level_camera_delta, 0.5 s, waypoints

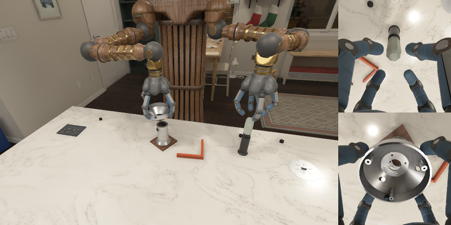R -75 461 769, 0 100 0, 80 0 -60, 124, tips 0 -72 179, 73 -1 179, 0 71 179, -71 -1 179. L 346 430 664, 0 100 0, 98 0 -19, 61, tips 0 40 179, 40 0 179, 0 -40 179, -40 0 179. Base. Camera 1434, -2 53 85, 100 5 0

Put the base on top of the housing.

R511511494499500500485t500515498i479499498m500481498r520498498 L499500501500500500501t500500500i501500500m500499500r499500500 B500500500
